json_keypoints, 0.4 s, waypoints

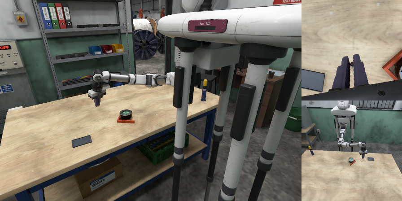R 739 351 163, 26 7 -96, 28 -96 0, 8. Base. Camera -361 636 678, 75 -50 -42, -56 -83 -2
{"arm": {"points": [708.1, 343.0, 279.1, 734.8, 365.0, 163.3, 742.7, 337.8, 163.4]}, "base": [0.0, 0.0, 0.000]}

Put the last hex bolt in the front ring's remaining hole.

{"arm": {"points": [690.2, 257.2, 261.5, 735.7, 302.5, 159.6, 747.5, 286.4, 159.6]}}
